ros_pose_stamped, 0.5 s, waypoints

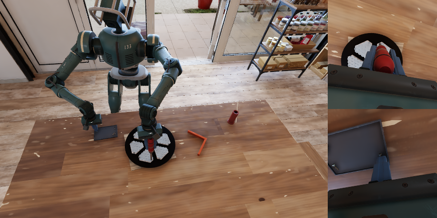R 456 -140 19, 0 1 -100, 24 -97 -1, 0. L 668 238 207, 25 6 -97, 23 -97 0, 30. Base. Camera 1100 283 983, -66 1 -75, -2 100 4
right_pose: {position: {x: 0.4557, y: -0.1399, z: 0.0194}, orientation: {x: -0.993, y: -0.120, z: 0.001, w: 0.004}}
right_gripper: {position: 0.0000}
left_pose: {position: {x: 0.6682, y: 0.2377, z: 0.2066}, orientation: {x: -0.984, y: -0.117, z: -0.130, w: 0.015}}
left_gripper: {position: 0.0296}
base: {forward: 0.0000, left: 0.0000, turn_left: 0.000}

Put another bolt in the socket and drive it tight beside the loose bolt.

right_pose: {position: {x: 0.4529, y: -0.1298, z: 0.0192}, orientation: {x: -0.993, y: -0.121, z: 0.002, w: 0.004}}
left_pose: {position: {x: 0.6675, y: 0.2379, z: 0.2056}, orientation: {x: -0.985, y: -0.117, z: -0.129, w: 0.015}}
left_gripper: {position: 0.0000}
base: {forward: 0.0000, left: -0.0001, turn_left: 0.000}
